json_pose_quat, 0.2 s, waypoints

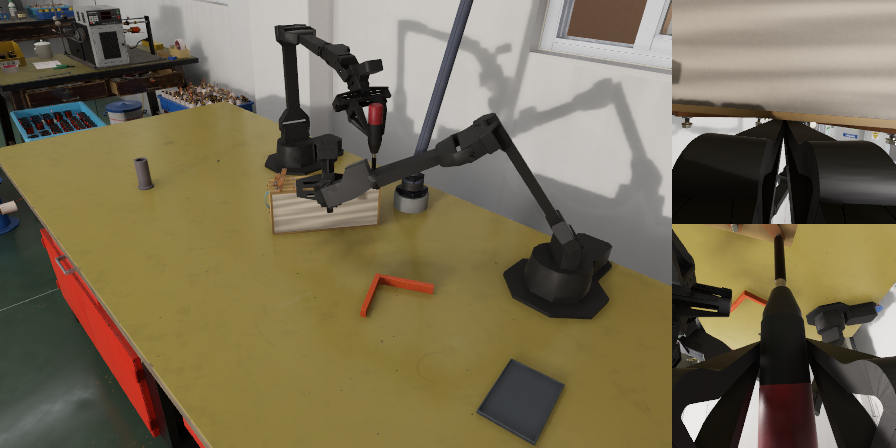R 170 4 268, 16 73 -66, -97 23 1, 35. L 272 -65 135, -57 -76 -31, 80 -60 -1, 0. Camera 1002 781 664, -58 -64 -50, -74 67 1
{"right": {"position": [0.170, 0.004, 0.268], "rotation": [0.319, -0.563, 0.717, 0.261], "gripper": 0.035}, "left": {"position": [0.272, -0.065, 0.135], "rotation": [0.257, 0.723, 0.366, -0.527], "gripper": 0.000}}

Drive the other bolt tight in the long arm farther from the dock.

{"right": {"rotation": [0.319, -0.561, 0.718, 0.261], "gripper": 0.025}, "left": {"position": [0.273, -0.065, 0.135], "rotation": [0.258, 0.723, 0.366, -0.526]}}
